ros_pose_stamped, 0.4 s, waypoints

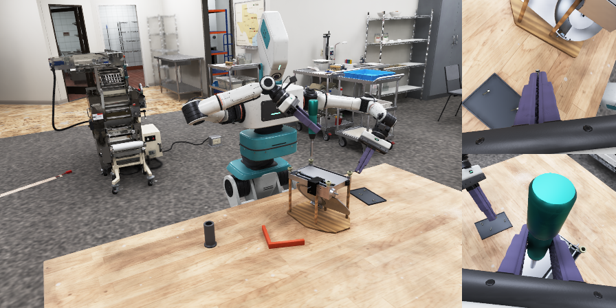R 469 -47 369, 54 54 -64, 71 -71 1, 31. L 475 189 138, 6 -65 -76, -70 -57 43, 2. Base. Camera 1533 -942 768, -85 41 -34, 45 89 -5
right_pose: {position: {x: 0.4692, y: -0.0468, z: 0.3691}, orientation: {x: -0.837, y: -0.348, z: -0.391, w: 0.159}}
right_gripper: {position: 0.0307}
left_pose: {position: {x: 0.4750, y: 0.1886, z: 0.1382}, orientation: {x: 0.872, y: -0.344, z: 0.157, w: 0.309}}
left_gripper: {position: 0.0016}
base: {forward: 0.0000, left: 0.0000, turn_left: 0.000}

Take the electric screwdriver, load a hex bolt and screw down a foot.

right_pose: {position: {x: 0.4814, y: 0.0485, z: 0.3784}, orientation: {x: -0.836, y: -0.349, z: -0.393, w: 0.159}}
right_gripper: {position: 0.0000}
left_pose: {position: {x: 0.4786, y: 0.1403, z: 0.1909}, orientation: {x: 0.668, y: -0.485, z: 0.372, w: 0.425}}
left_gripper: {position: 0.0000}
base: {forward: -0.0002, left: 0.0000, turn_left: 0.000}
